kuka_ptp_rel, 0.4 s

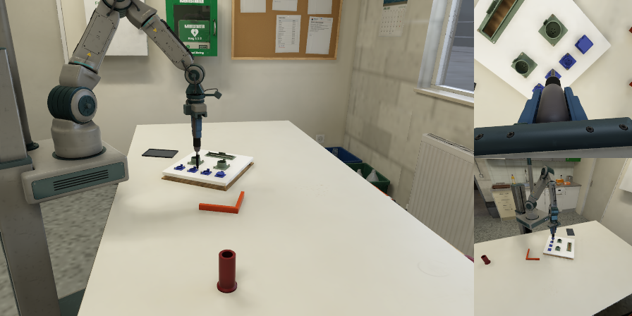R joints -26 30 -44 121 32 41 -26, 472 -75 187, 0 0 -100, -24 -97 0, 34. Torso joints 546. Base. Camera -253 -1186 569, 60 72 -34, 77 -64 2

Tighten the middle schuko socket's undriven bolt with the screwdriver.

GRIP(24.4)
